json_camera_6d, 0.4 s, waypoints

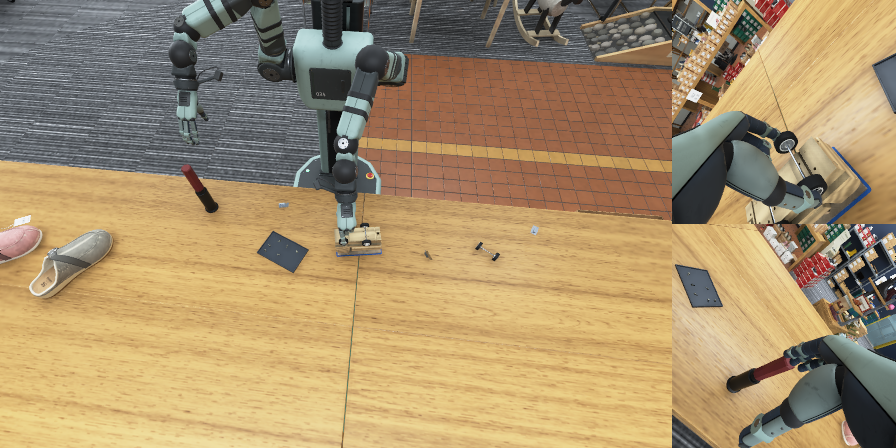R -412 -287 966, 1 49 87, -12 87 -48, 81, tips 13 -10 103, 18 89 104, 3 89 105, -11 90 102. L 22 23 990, 1 49 87, -6 -87 49, 45, tips 13 -1 105, 13 -79 107, 5 -38 52, -8 -36 46. Base. Camera 983, -1 -49 -87
{"right": {"position": [-0.412, -0.287, 0.966], "rotation": [0.993, 0.098, -0.071, -0.120, 0.868, -0.482], "gripper": 0.081, "thumb": [0.013, -0.010, 0.103], "index": [0.018, 0.089, 0.104], "middle": [0.003, 0.089, 0.105], "ring": [-0.011, 0.090, 0.102]}, "left": {"position": [0.022, 0.023, 0.990], "rotation": [-0.998, 0.064, -0.019, -0.065, -0.870, 0.488], "gripper": 0.045, "thumb": [0.013, -0.001, 0.105], "index": [0.013, -0.079, 0.107], "middle": [0.005, -0.038, 0.052], "ring": [-0.008, -0.036, 0.046]}, "base": [0.000, 0.000, 0.000]}

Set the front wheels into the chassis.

{"right": {"position": [-0.412, -0.287, 0.966], "rotation": [0.993, 0.098, -0.070, -0.120, 0.868, -0.482], "gripper": 0.081, "thumb": [0.013, -0.010, 0.103], "index": [0.018, 0.089, 0.104], "middle": [0.003, 0.089, 0.105], "ring": [-0.011, 0.090, 0.102]}, "left": {"position": [0.023, 0.024, 0.992], "rotation": [-0.998, 0.063, -0.019, -0.064, -0.870, 0.488], "gripper": 0.029, "thumb": [0.013, -0.016, 0.106], "index": [0.013, -0.066, 0.108], "middle": [0.005, -0.038, 0.052], "ring": [-0.008, -0.036, 0.046]}, "base": [0.000, 0.000, 0.000]}
